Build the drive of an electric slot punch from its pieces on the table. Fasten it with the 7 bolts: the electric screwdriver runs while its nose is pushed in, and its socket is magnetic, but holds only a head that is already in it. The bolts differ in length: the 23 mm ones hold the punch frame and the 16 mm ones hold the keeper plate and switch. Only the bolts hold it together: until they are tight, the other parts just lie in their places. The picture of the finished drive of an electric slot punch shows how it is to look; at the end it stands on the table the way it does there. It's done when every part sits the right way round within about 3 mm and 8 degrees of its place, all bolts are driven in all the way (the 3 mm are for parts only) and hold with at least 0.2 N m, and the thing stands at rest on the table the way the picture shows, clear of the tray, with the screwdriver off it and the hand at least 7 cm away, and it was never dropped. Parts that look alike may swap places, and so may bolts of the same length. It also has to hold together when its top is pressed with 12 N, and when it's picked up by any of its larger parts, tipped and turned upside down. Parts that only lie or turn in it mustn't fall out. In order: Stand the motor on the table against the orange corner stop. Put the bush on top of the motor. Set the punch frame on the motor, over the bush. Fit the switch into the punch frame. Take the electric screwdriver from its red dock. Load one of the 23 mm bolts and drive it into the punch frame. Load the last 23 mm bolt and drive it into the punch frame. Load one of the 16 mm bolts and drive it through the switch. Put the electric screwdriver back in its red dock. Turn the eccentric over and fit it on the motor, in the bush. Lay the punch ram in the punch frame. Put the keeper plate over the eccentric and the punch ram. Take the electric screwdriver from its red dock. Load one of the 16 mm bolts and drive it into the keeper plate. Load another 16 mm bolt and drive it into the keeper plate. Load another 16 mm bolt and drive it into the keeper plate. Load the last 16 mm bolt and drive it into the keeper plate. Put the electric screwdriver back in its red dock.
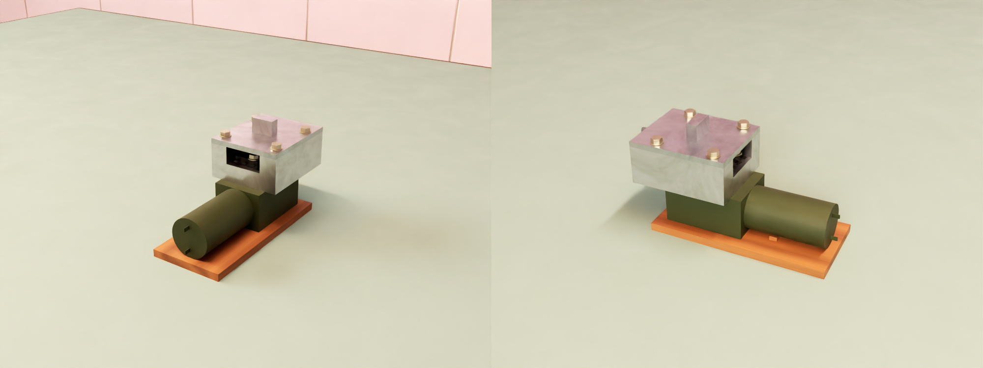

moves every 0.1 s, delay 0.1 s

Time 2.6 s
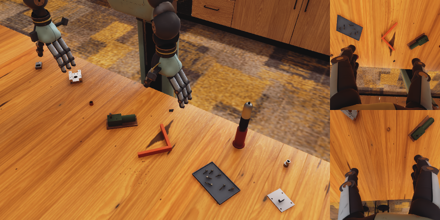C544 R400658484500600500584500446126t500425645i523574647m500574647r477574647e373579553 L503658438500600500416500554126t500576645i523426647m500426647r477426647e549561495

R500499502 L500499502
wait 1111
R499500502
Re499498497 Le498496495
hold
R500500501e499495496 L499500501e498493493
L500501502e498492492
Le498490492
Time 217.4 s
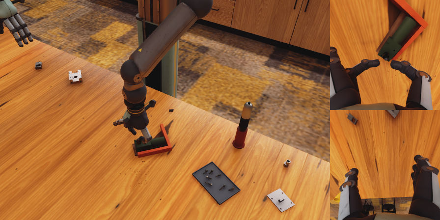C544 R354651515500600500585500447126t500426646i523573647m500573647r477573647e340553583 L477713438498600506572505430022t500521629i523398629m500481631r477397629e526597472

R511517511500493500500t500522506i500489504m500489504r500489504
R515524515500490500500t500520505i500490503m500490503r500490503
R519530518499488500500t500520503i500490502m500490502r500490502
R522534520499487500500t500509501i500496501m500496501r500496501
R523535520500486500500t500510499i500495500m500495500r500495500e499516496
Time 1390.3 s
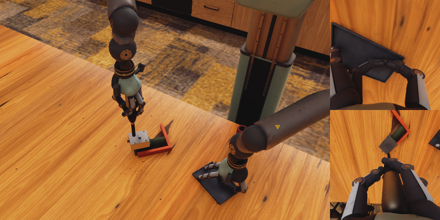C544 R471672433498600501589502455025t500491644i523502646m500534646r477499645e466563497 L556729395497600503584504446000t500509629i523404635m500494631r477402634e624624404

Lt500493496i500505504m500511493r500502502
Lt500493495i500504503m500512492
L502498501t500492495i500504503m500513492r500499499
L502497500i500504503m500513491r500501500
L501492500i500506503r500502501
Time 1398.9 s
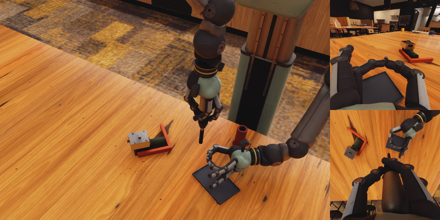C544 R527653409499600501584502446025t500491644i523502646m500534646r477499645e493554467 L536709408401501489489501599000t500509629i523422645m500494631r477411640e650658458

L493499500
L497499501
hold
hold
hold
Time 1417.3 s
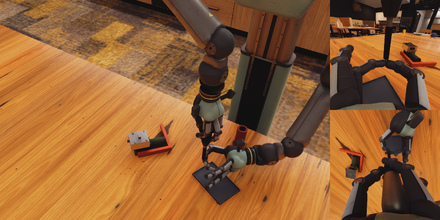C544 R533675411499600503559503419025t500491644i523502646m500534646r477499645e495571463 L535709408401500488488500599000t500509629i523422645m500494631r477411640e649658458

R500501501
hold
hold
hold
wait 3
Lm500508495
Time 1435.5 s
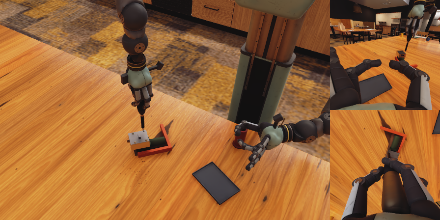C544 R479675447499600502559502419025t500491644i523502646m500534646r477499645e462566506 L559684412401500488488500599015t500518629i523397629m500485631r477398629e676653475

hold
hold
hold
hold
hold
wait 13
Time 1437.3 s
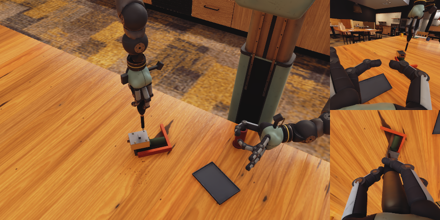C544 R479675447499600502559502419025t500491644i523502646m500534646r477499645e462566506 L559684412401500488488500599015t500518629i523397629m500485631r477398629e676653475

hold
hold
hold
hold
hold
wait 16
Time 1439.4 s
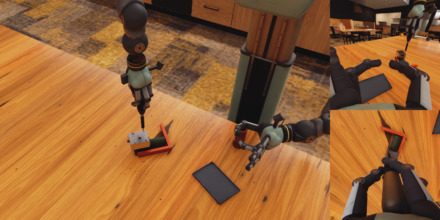C544 R479675447499600502559502419025t500491644i523502646m500534646r477499645e462566506 L559684412401500488488500599015t500518629i523397629m500485631r477398629e676653475

hold
Rr500501501
R502499501
R503500502499500501500r500501500
R503501502
R501501502
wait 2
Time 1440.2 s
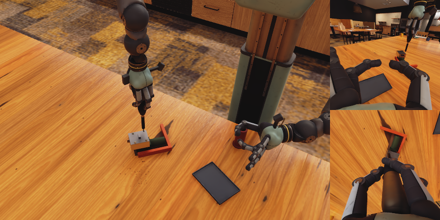C544 R480676448499600502559502419025t500491644i523502646m500534646r477499645e461566507 L559684412401500488488500599015t500518629i523397629m500485631r477398629e676653475

R501498501
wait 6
Rr500501501
R502499501
R503500501
hold
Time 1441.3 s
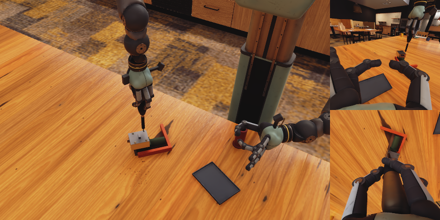C544 R480677448499600502559502419025t500491644i523502646m500534646r477499645e461566507 L559684412401500488488500599015t500518629i523397629m500485631r477398629e676653475

R502499501
hold
R501499502
R500499502
hold
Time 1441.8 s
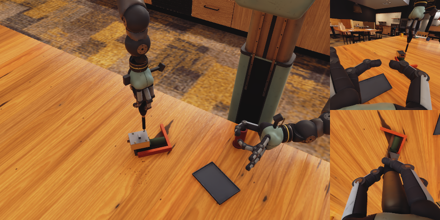C544 R481677448499600502559502419025t500491644i523502646m500534646r477499645e461567507 L560684412401500488488500599015t500518629i523397629m500485631r477398629e676653475

R499498500
hold
R501499499
R503499500
R503498501
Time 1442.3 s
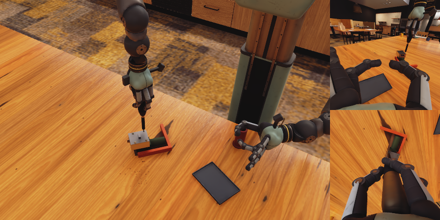C544 R480677448499600502559502419025t500491644i523502646m500534646r477499645e461567506 L559684412401500488488500599015t500518629i523397629m500485631r477398629e676653475

hold
R500498502
R500499502
R501501502
R501502501r500500499
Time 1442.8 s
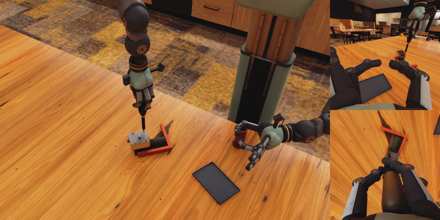C544 R480678448498600502559502419025t500491644i523502646m500534646r477499645e461567507 L559684412401500488488500599015t500518629i523397629m500485631r477398629e676653475

R500503501e501500495
R501503501 Le500497498
R501502500r500501501
R501501501
R501499501 L501499501
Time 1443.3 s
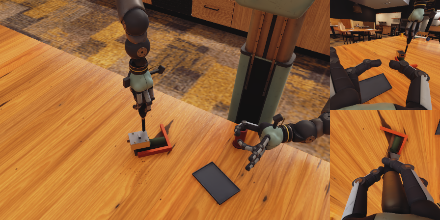C544 R480680448499600502559502419025t500491644i523502646m500534646r477499645e461568506 L559684412401500488488500599015t500518629i523397629m500485631r477398629e676652474

L501501501
Rt500518490
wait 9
R500501500
R500502500
R501503501r500500499
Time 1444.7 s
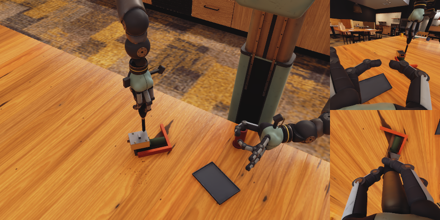C544 R480680448499600501559502419025t500491644i523502646m500534646r477499645e461568506 L560684412401500488488500599015t500518629i523397629m500485631r477398629e676652474

R501504501
R501504501
Rr500501501
hold
hold
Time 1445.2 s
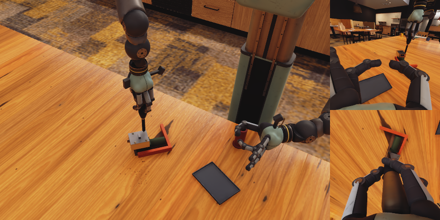C544 R480681448499600501559502419025t500491644i523502646m500534646r477499644e461569506 L560684412401500488488500599015t500518629i523397629m500485631r477398629e676652474

hold
hold
hold
hold
R501503501
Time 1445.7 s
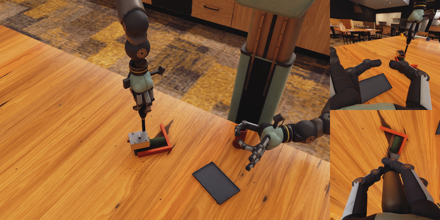C544 R480681448499600501559502419025t500491644i523502646m500534646r477499645e461569506 L560684412401500488488500599015t500518629i523397629m500485631r477398629e676652474

hold
hold
hold
hold
hold
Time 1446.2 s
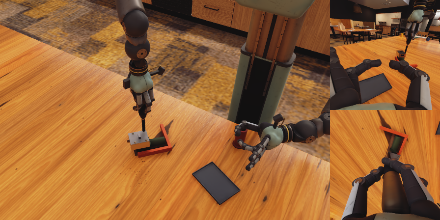C544 R480681448499600502559502419025t500491644i523502646m500534646r477499645e462569506 L560684412401500488488500599015t500518629i523397629m500485631r477398629e676652474

hold
R501503501
hold
hold
hold
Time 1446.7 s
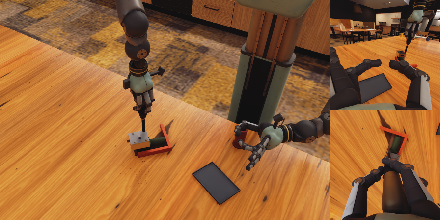C544 R480681448499600502559502419025t500491644i523502646m500534646r477499645e462569506 L560684412401500488488500599015t500518629i523397629m500485631r477398629e676652474

hold
R502503502
hold
hold
hold
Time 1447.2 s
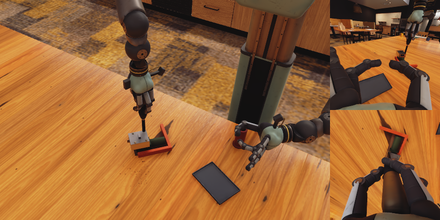C544 R480681448498600502559502419025t500491644i523502646m500534646r477499645e462569506 L560684412401500488488500599015t500518629i523397629m500485631r477398629e676652474

Rr500500499
R501502501
hold
Rr500501501
R501502502
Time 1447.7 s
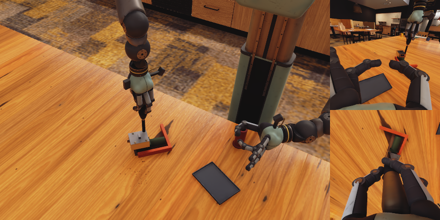C544 R480681448498600502559502419025t500491644i523502646m500534646r477499644e462569506 L560684412401500488488500599015t500518629i523397629m500485631r477398629e676652474

R501503502
hold
hold
R501502501
hold
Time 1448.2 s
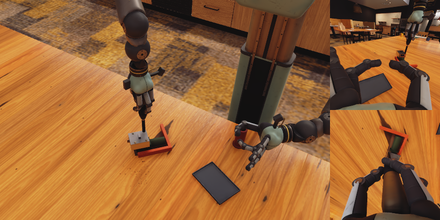C544 R480682448498600501559502419025t500491644i523502646m500534646r477499645e462570506 L560684412401500488488500599015t500518629i523397629m500485631r477398629e676652474

hold
R501502501
Rm500474493r500499499
Rm500473492
R501503501
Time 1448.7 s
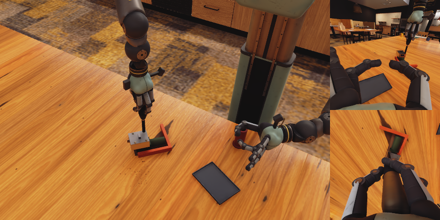C544 R480682448499600502559502419025t500491644i523502646m500534646r477499644e462570506 L560684412401500488488500599015t500518629i523397629m500485631r477398629e676652474

Rr500501501
hold
hold
hold
R501503502
hold
hold
hold
R501502501
hold
Rr500500499
hold
hold
Rr500501501
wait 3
R501497502
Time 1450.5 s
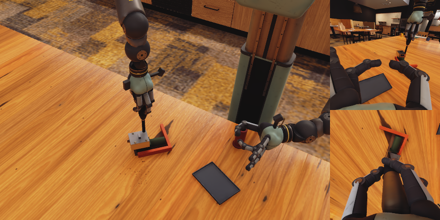C544 R480682448499600502559502419025t500491644i523502646m500534646r477499645e462570506 L560684412401500488488500599015t500518629i523397629m500485631r477398629e676652474

R501477502
R501461501
R500469500500500500500
R501488502
hold
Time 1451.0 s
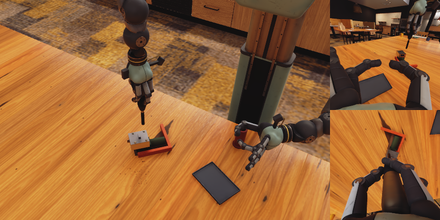C544 R480671449499600502559502419025t500491644i523502646m500534646r477499645e461564509 L560684412401500488488500599015t500518629i523397629m500485631r477398629e676652474

hold
hold
hold
hold
hold
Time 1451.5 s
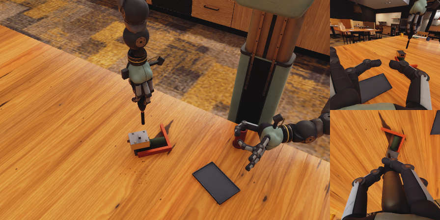C544 R480671448499600502559502419025t500491644i523502646m500534646r477499645e461564509 L559684412401500488488500599015t500518629i523397629m500485631r477398629e676652474

hold
Rr500500499
hold
hold
Rr500501501
hold
hold
hold
hold
hold
hold
hold
hold
hold
Rr500499500
hold
hold
hold
hold
hold
hold
hold
hold
hold
hold
hold
hold
hold
hold
hold
hold
hold
hold
hold
hold
hold
hold
hold
Rr500499499
hold
hold
hold
hold
hold
hold
Rr500501500
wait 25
Rr500501501
hold
hold
hold
hold
hold
hold
hold
Rr500499500
hold
hold
hold
hold
hold
hold
hold
hold
hold
Rr500500499
hold
hold
hold
hold
hold
hold
Rr500501501
hold
hold
hold
Rr500499500
hold
hold
hold
hold
hold
hold
Rt500518491
hold
Rr500500499
hold
hold
hold
hold
hold
hold
Rr500501501
hold
Rt500518490
hold
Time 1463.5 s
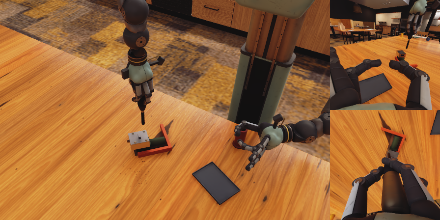C544 R480671448499600502559502419025t500491644i523502646m500534646r477499645e461564509 L559684412401500488488500599015t500518629i523397629m500485631r477398629e676652474

hold
Rr500500499
hold
hold
Rr500501501
hold
hold
hold
hold
hold
hold
hold
hold
hold
hold
hold
hold
Rr500499500
hold
hold
hold
hold
hold
hold
hold
hold
hold
hold
hold
hold
hold
hold
hold
hold
hold
hold
hold
hold
hold
hold
hold
hold
Rr500499499
hold
hold
hold
hold
hold
Rr500501500
hold
hold
hold
hold
hold
hold
hold
hold
hold
hold
hold
hold
hold
hold
hold
hold
hold
hold
hold
hold
hold
hold
hold
hold
hold
Rr500501501
hold
hold
hold
hold
hold
hold
hold
Rr500500499
hold
hold
Rr500501501
hold
hold
hold
hold
hold
hold
hold
hold
hold
hold
hold
hold
hold
hold
hold
hold
hold
Rr500499500
hold
hold
hold
hold
hold
hold
hold
hold
hold
hold
hold
hold
Rr500500499
hold
hold
hold
hold
hold
hold
hold
Rr500501501
hold
hold
hold
hold
Rr500500499
hold
hold
Rr500501501
hold
hold
hold
hold
hold
hold
hold
hold
hold
Ri500500501
hold
hold
Ri500499499
hold
hold
hold
hold
hold
hold
hold
hold
hold
hold
hold
hold
hold
hold
hold
hold
hold
hold
hold
hold
hold
hold
hold
hold
Rr500499500
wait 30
Rr500499499
hold
hold
hold
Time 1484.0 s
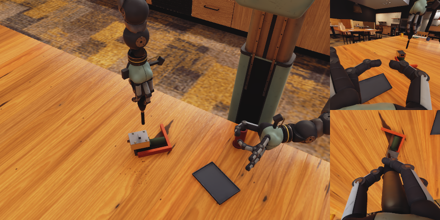C544 R480671448499600502559502419025t500491644i523502646m500534646r477499645e461564509 L559684412401500488488500599015t500518629i523397629m500485631r477398629e676652474

hold
Rr500501500
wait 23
Ri500499499
Rr500501501
hold
Ri500499500
hold
hold
hold
hold
hold
hold
hold
Rr500500499
hold
hold
Rr500501501
hold
hold
hold
hold
hold
hold
hold
hold
hold
hold
hold
hold
hold
hold
hold
hold
hold
hold
Rr500499500
hold
hold
hold
hold
hold
hold
hold
hold
hold
hold
hold
hold
hold
Rr500500499
hold
hold
hold
hold
hold
hold
Rr500501501
hold
hold
hold
hold
Rr500499500
hold
hold
hold
hold
hold
hold
hold
hold
hold
Rr500500499
Rm500472492
hold
hold
hold
hold
Rr500501501
hold
hold
hold
Rr500499500
hold
hold
hold
hold
hold
hold
hold
hold
hold
hold
hold
Rr500500499
hold
hold
hold
hold
hold
hold
Rr500501501
R501497501 L502499500
R501494500 L506499498
R504491500 L511498494
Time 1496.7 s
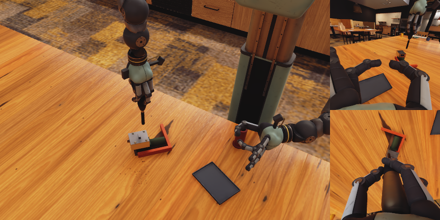C544 R480671448499600502559502419025t500491644i523502646m500534646r477499645e461564509 L560684411401500488488500599015t500518629i523397629m500485631r477398629e677652474

R508489500e502492497 L518497489
R515488500500498500500 L525496484
R525488500500497500500r500499500 L531494480
R534491499500496500500 L535493478
R543496499500495500500 L537492476
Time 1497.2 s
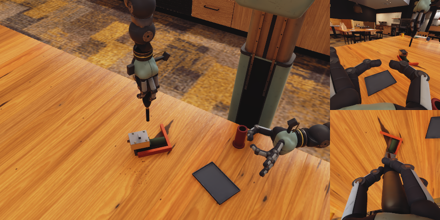C544 R488666448499600502561502421025t500491644i523502646m500534646r477499645e462561505 L572682403401500488488500599015t500518629i523397629m500485631r477398629e684648469

R549500499500495500500 L537493476
R552502500500495499500e514501470 L538493476
R553502500500494499500 L537494477
R553501500500494500500 L536494478
R552500500500494500500 L533494480
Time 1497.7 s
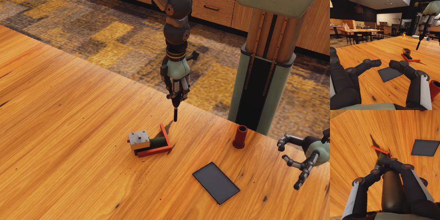C544 R515667447498600502569503428025t500491644i523502646m500534646r477499645e470562489 L593679390401500488488500599015t500518629i523397629m500485631r477398629e693642461

R551499500500494499500 L528494482
R551500500500494499500e528503466 L521496487
R549501500500494499500 L513497492e504495491
R550501500500494499500 L507498496
R552502500499495499500r500500499 L502498500
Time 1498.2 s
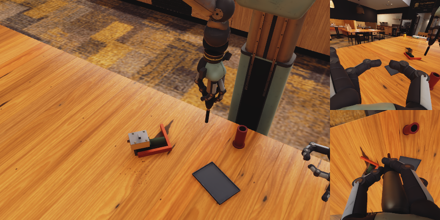C544 R544667446499600503577503437025t500491644i523502646m500534646r477499645e487564470 L605677382401500488488500599015t500518629i523397629m500485631r477398629e697638456

R550504501499495500500e544497468
R547503501500494500500e545493471
R540503500500495499500 Le499501499
R530504500500497499500
R518504501500498499500e519504491
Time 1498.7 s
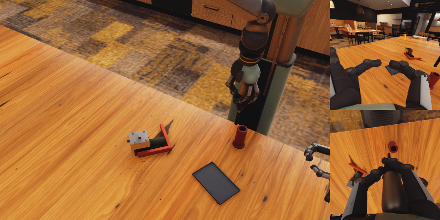C544 R569670446498600503583503444025t500491644i523502646m500534646r477499644e507566457 L606678382401500488488500599015t500518629i523397629m500485631r477398629e697638456

R509503501r500501501 Le500500498
R503503501
hold
R500497501499500500500
hold
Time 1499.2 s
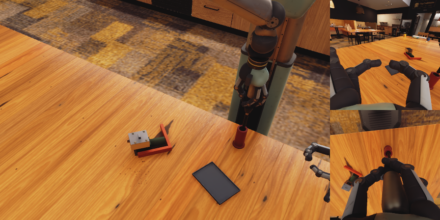C544 R572672446499600503584502445025t500491644i523502646m500534646r477499645e509567456 L605677382401500488488500599015t500518629i523397629m500485631r477398629e697638456

Rr500499500 L500499501
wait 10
Rr500500499
hold
hold
hold
hold
hold
Rr500501501
hold
hold
hold
Rr500499500
hold
hold
hold
hold
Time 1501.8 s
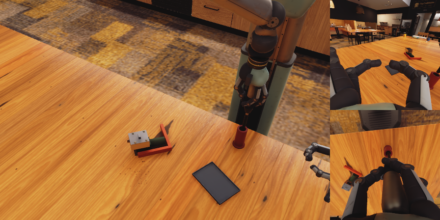C544 R572672446499600502584502445025t500491644i523502646m500534646r477499645e509567456 L605677382401500488488500599015t500518629i523397629m500485631r477398629e697638456

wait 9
Rr500500499
hold
hold
hold
hold
hold
hold
Rr500501501
hold
hold
hold
hold
hold
hold
Rr500499500
hold
hold
hold
hold
hold
hold
R499500501
R499502501
R500507502
R501512503
R501517503499500500500e506509497
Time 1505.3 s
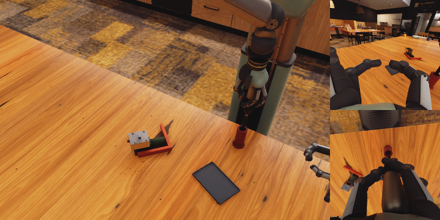C544 R572675446499600502584503445025t500491644i523502646m500534646r477499645e510570455 L605677382401500488488500599015t500518629i523397629m500485631r477398629e697638456

R500520502 Le500500499
R500522501r500500499
R500523502
R500521501
R500521502
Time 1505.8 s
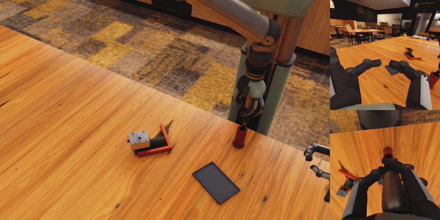C544 R573687446498600502584502445025t500491644i523502646m500534646r477499644e512578455 L605677382401500488488500599015t500518629i523397629m500485631r477398629e697638456

R500516502
R499511501e505505499
R500505501r500501501
hold
hold
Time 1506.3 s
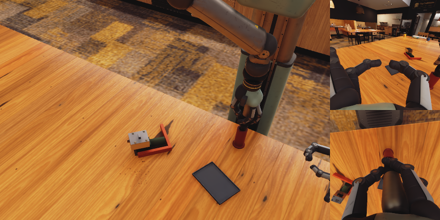C544 R573695446498600502584502445025t500491644i523502646m500534646r477499644e514581454 L605677382401500488488500599015t500518629i523397629m500485631r477398629e697637456

hold
hold
Rr500499500
R500499502
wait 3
R499499501
R499501501
R499502501
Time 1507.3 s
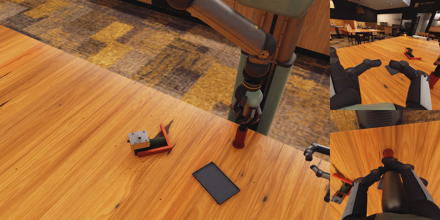C544 R573695446499600502583502445025t500491644i523502646m500534646r477499645e513582455 L605677382401500488488500599015t500518629i523397629m500485631r477398629e697637456

R500502501
R500503501
R500503501
R500503501
R500498501
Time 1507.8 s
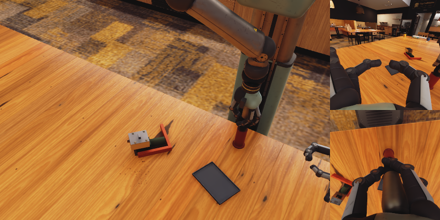C544 R572697446498600502584502445025t500491644i523502646m500534646r477499645e514583455 L605677382401500488488500599015t500518629i523397629m500485631r477398629e697637456

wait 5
Rr500500499
hold
hold
hold
R501499501t500514493m500482496
Rt500505498m500493499
Rt500499500i500501500m500501500
Rr500501500
Rt500499500i500502500m500501500r500502500
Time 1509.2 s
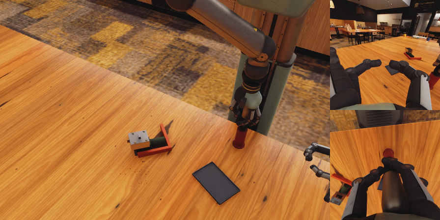C544 R572697446498600502583502445029t500489645i523502646m500536646r477498644e514583455 L605677382401500488488500599015t500518629i523397629m500485631r477398629e697637456

Ri500502500
Rt500498499i500505500m500503500r500505500
Rt500491499i500511500m500507500r500512501
Rt500485500i500516500m500512501r500517502
Rt500484500i500523500m500515500r500532502
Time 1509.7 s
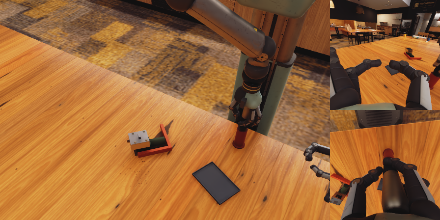C544 R573697446499600502584502445042t500482644i523510645m500542646r477507644e514583455 L605677382401500488488500599015t500518629i523397629m500485631r477398629e697637456

Rt500486501i500529499m500513500r500530501
Rt500488501i500529499m500511500r500534499
Rt500488500i500516500m500510500r500517500
Rt500490500i500505501r500505501
Rm500503500
